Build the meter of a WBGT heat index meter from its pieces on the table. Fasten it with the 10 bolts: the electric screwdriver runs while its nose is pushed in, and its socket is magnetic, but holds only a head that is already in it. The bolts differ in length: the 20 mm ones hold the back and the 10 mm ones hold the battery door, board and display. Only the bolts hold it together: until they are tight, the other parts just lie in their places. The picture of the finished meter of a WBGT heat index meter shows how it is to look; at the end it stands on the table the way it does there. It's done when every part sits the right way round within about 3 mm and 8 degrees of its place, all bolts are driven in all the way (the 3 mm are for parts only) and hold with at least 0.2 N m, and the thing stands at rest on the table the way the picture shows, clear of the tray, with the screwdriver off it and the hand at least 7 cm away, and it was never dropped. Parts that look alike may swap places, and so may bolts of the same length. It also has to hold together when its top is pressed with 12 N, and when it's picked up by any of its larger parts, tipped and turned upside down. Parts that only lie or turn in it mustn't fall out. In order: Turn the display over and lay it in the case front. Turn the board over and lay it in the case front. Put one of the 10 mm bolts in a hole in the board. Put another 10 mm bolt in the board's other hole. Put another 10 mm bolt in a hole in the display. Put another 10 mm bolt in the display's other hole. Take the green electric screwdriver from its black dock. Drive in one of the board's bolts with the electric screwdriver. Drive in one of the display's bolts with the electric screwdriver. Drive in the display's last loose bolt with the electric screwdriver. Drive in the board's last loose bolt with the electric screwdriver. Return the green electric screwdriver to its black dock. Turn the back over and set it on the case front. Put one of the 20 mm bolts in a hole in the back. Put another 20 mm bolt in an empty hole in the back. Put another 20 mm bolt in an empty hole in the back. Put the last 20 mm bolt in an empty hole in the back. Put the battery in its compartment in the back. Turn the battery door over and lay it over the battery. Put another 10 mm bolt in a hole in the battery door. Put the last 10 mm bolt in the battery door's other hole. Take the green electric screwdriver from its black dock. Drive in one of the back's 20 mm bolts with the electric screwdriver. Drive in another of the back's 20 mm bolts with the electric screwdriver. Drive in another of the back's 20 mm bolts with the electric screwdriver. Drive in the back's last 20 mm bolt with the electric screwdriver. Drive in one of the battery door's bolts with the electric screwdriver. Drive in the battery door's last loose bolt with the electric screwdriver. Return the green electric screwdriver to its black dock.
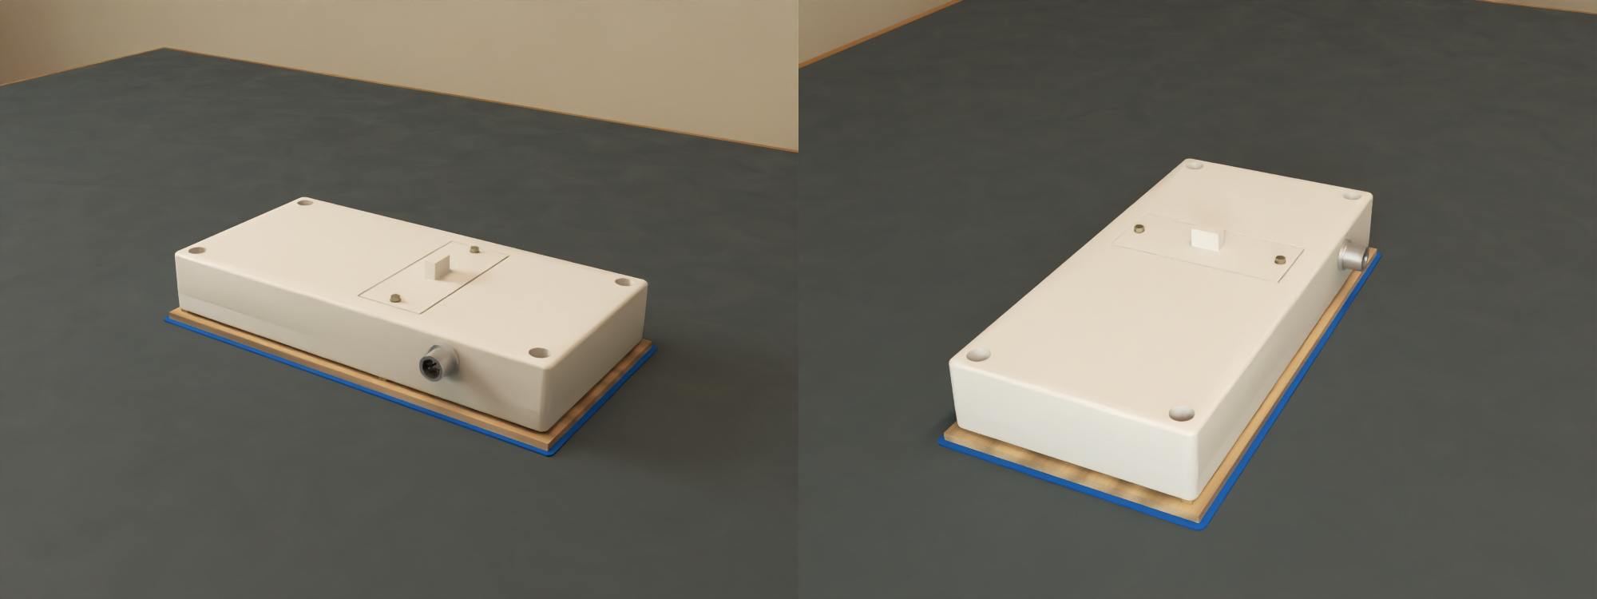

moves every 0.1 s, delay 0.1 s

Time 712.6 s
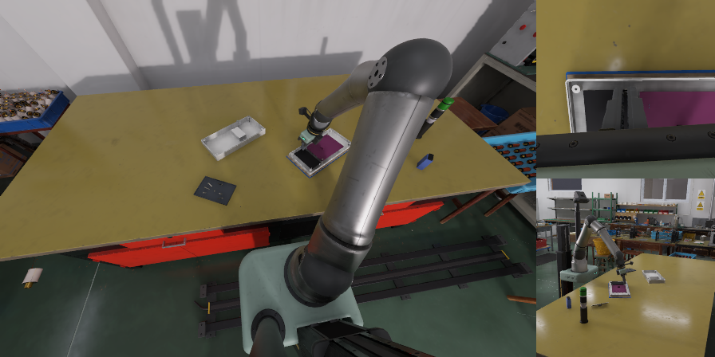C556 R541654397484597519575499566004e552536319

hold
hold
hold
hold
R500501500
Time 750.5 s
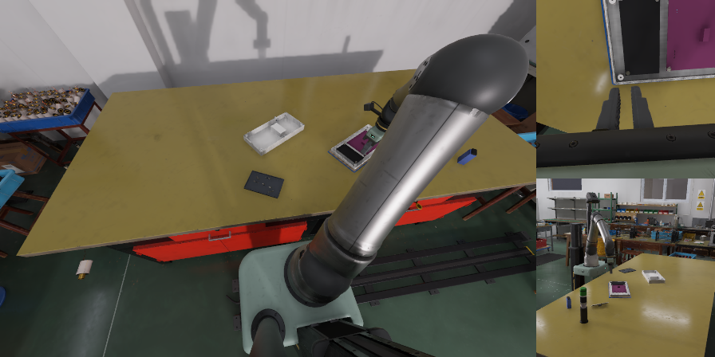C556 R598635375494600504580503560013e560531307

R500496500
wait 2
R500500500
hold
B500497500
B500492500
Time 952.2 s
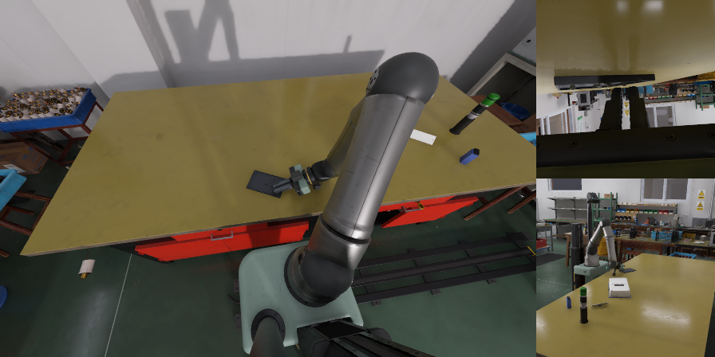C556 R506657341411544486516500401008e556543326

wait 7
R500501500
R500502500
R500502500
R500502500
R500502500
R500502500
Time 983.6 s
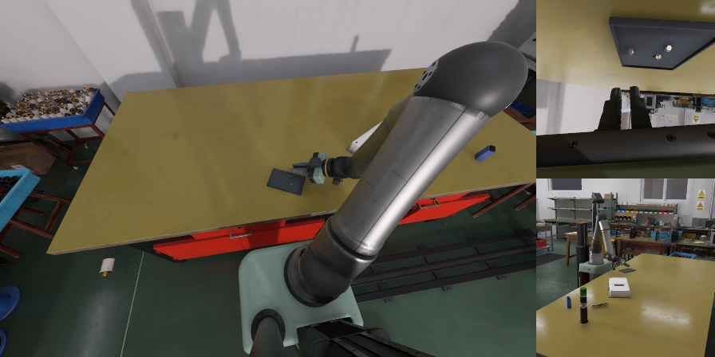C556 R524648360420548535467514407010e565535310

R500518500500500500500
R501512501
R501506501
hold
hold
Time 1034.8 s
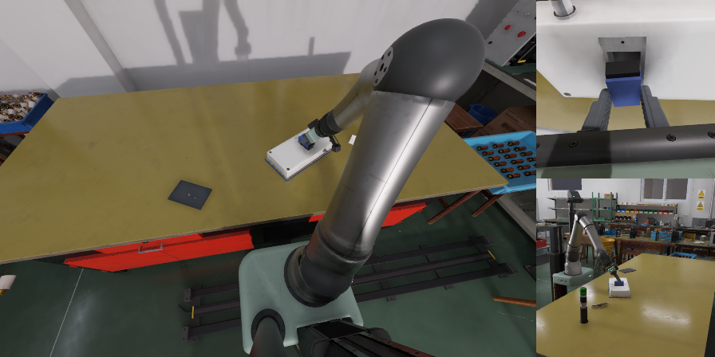C556 R541642397474584548422511439035e546528308

R500506500
R499506500e507503503
R498504501499500502500
R498502501498500503500
R499502501498499503500
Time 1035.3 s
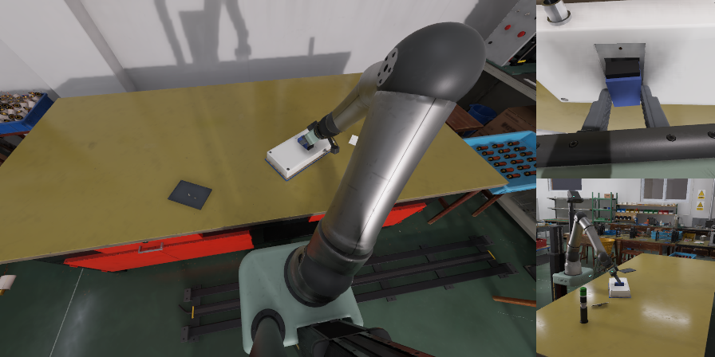C556 R541645397473584548421509439035e548530309

R500502501497500504500
R500503501497500504500
R501503501497500504500
R501503501
R501504500
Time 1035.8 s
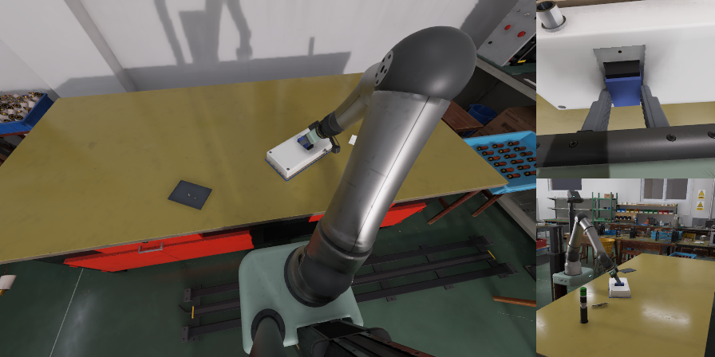C556 R541646398467584543421501438035e549531312

R500503500
hold
hold
hold
hold
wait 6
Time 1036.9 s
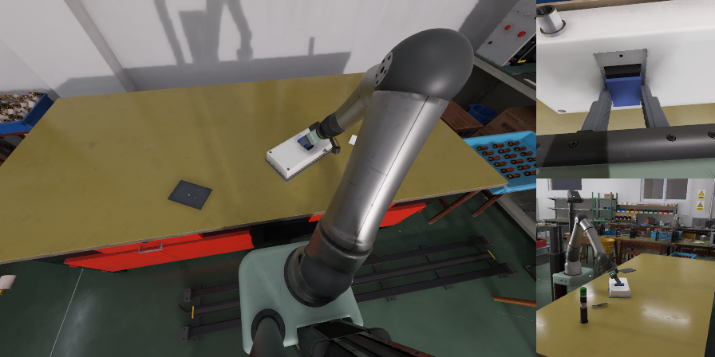C556 R541647398467584543421500438035e550532313

hold
hold
hold
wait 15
R500500500500500500514
R500500500500500500507
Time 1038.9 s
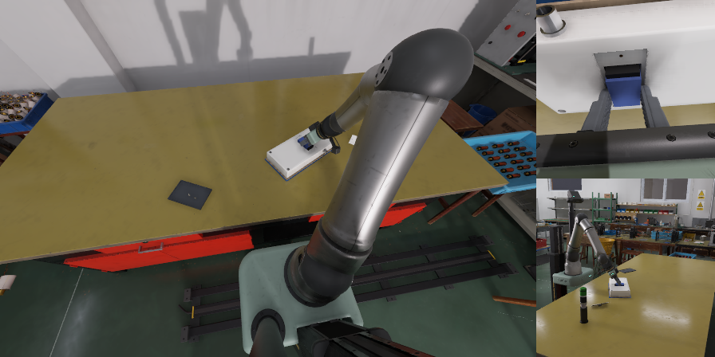C556 R541647398467584543421500438036e550532313

hold
hold
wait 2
R500498500
R500493500
R500486500
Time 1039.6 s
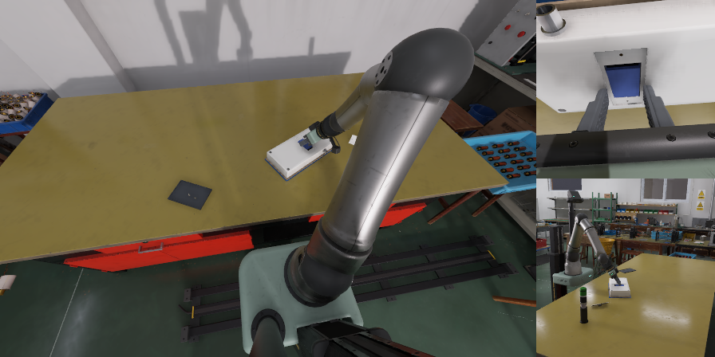C556 R541647398467584543421500438042e550532313

R500480500
R500477500
R501478500
R500483500
R500492500
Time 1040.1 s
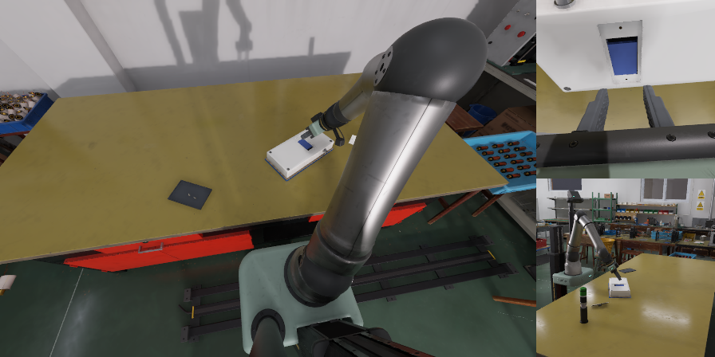C556 R542636398467584543421500438042e546528307

hold
hold
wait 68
R500499500
R500491501
R499481501
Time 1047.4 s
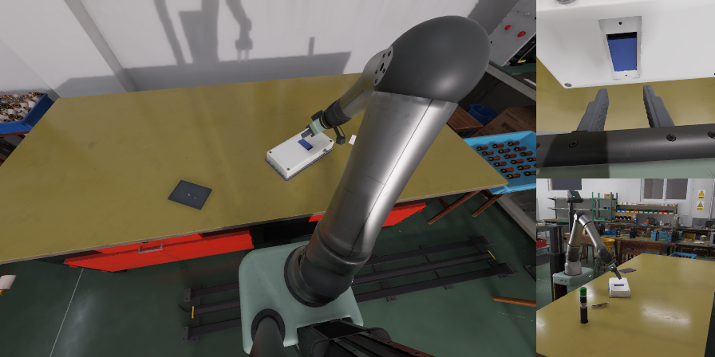C556 R542635398467584543421500438042e545527306

R499469500
R499460500
R500456500
R500456501
R499463501
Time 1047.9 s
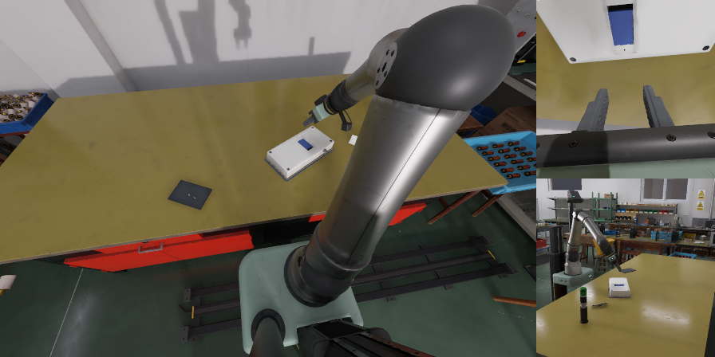C556 R541615398467584543421500438042e540523295

R498474500
R499486500
hold
hold
R500500500
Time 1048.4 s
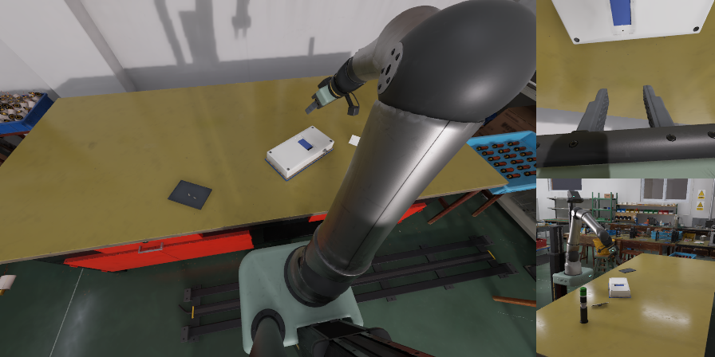C556 R541605398467584543421500438042e539522293

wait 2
B500496500
B500489500
B500481500
B500472500
B500464500
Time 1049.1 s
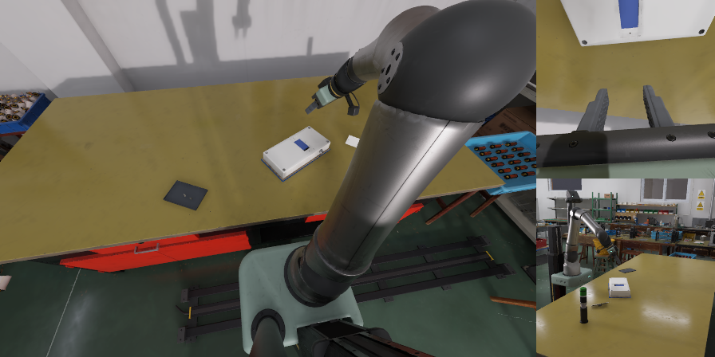C556 R541605398467584543421500438042e538522292

B500457500
B500451500
B499446500
B499441500
B500437500
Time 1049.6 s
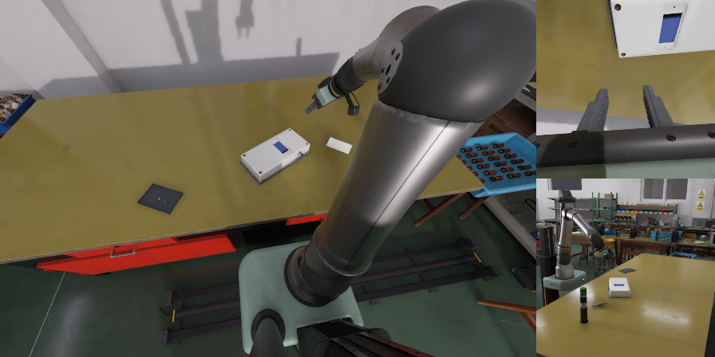C556 R541605398467584543421500438042e536522292

B500433500
B500431499
B500431499
B500431500
B500432500
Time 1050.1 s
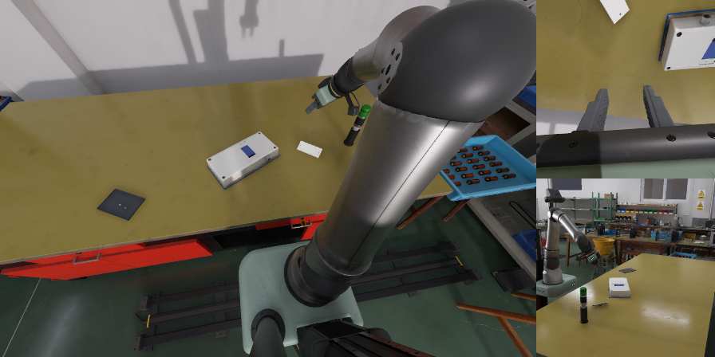C556 R541605398467584543421500438042e539522293

B500434500
B500437500
B500441500
B500446500
B500451500
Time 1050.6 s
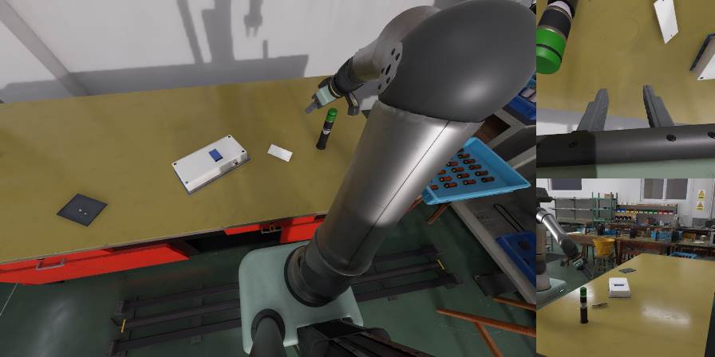C556 R541605398467584543421500438042e536522292

B500458500
B500465500
B500473500
B500481500
B500489500
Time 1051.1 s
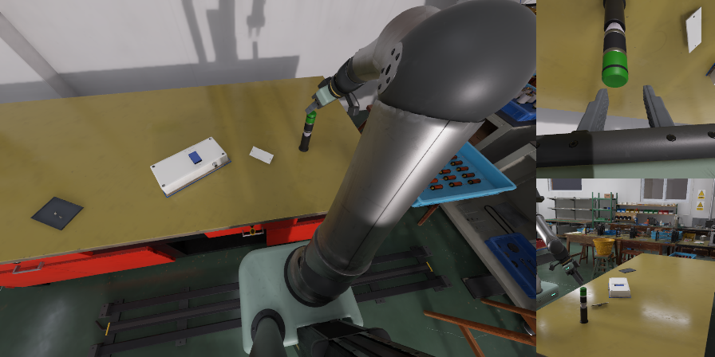C556 R541605398467584543421500438042e538522292

hold
hold
hold
hold
hold
hold
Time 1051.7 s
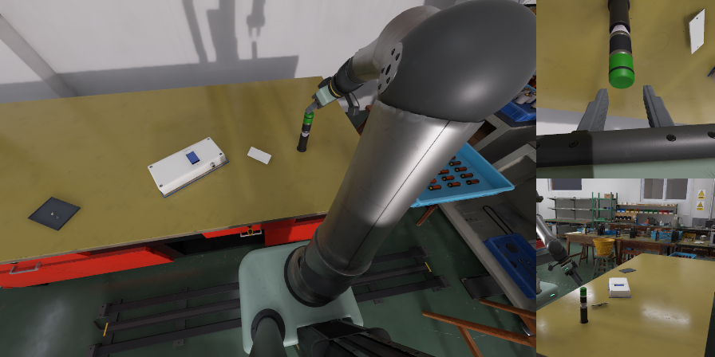C556 R541605398467584543421500438042e539522293

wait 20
R500500500500500500480
R493499500496498500500
R484497501489494500500
R473497501482490500500
R465498499476487500500
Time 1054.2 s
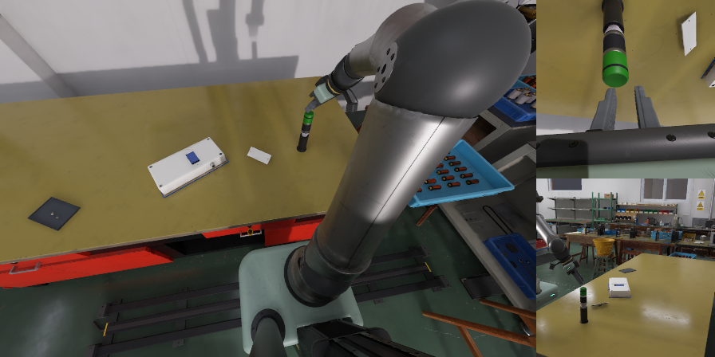C556 R538604398465587535424495435022e539523296

R460502499473485501500
R458506500472485503500
R458513500471485505500
R460520499472485506500
R465529500476487506500
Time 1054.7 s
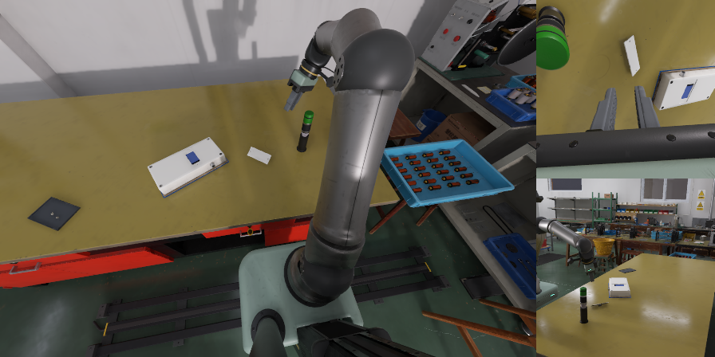C556 R517606398460589479444458429022e537536322

R470537500480489506500
R475541500483491506500
R477542501485493506500
R480542501488495505500
R483542500489496505500
